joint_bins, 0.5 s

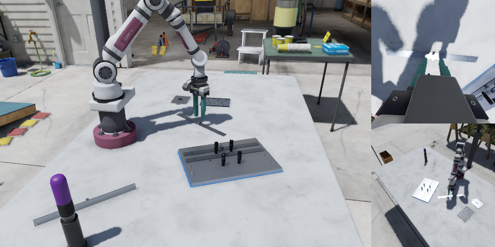R joints -28 35 115 -9 34 -35, 320 170 806, 0 0 -100, 81 -59 0, 31. Camera 501 -946 1355, -19 87 -46, 98 20 -3

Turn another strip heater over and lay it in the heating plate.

128 142 125 132 117 129 72
